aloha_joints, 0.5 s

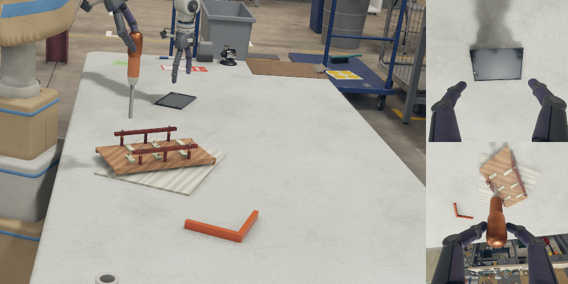R joints 127 36 -109 120 -70 2 77, 440 -213 332, 43 10 -90, -14 99 4, 29, tips 0 -24 145, 0 21 146. L joints 86 51 -102 91 -74 -3 36, 390 384 98, 0 0 -100, 6 100 0, 114, tips 0 66 146, 0 -65 147. Torso joints 532. Base. Camera 1027 -1787 739, -21 91 -36, 96 26 9
[1.500, 0.897, -1.785, 1.594, -1.285, -0.058, 0.632, 0.91, 0.000, 0.066, 0.146, 0.000, -0.065, 0.147, 2.225, 0.625, -1.895, 2.093, -1.214, 0.036, 1.345, 0.23, 0.000, -0.024, 0.145, 0.000, 0.021, 0.146, 0.532, 0.000, 0.000, 0.000]

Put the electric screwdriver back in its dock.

[1.501, 0.887, -1.785, 1.590, -1.289, -0.058, 0.640, 0.91, 0.000, 0.065, 0.146, 0.000, -0.065, 0.147, 2.223, 0.636, -1.898, 2.089, -1.211, 0.037, 1.331, 0.11, 0.000, -0.001, 0.136, 0.000, -0.012, 0.129, 0.533, 0.018, -0.041, -0.001]
